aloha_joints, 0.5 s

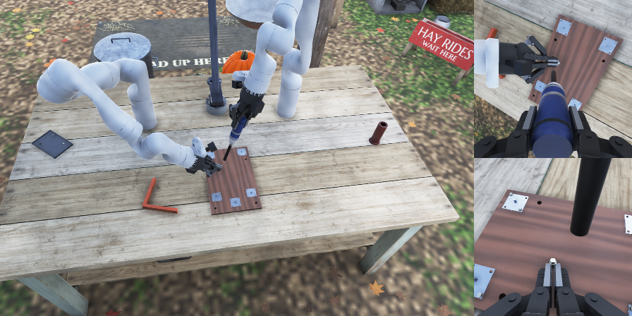R joints -20 59 -47 115 -15 21 109, 395 -45 816, -18 68 -71, 97 26 0, 2. L joints 40 10 9 102 -17 56 -47, 390 43 1051, 8 -29 -95, -39 87 -30, 34. Camera 1171 -114 1844, -61 12 -78, 15 99 3
[0.696, 0.167, 0.157, 1.784, -0.292, 0.986, -0.816, 0.40, -0.355, 1.034, -0.828, 2.011, -0.261, 0.370, 1.900, 0.02]

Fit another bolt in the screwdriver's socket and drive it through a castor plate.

[0.548, 0.095, 0.054, 1.940, -0.387, 0.872, -0.463, 0.01, -0.363, 0.995, -0.843, 2.012, -0.270, 0.400, 1.881, 0.00]
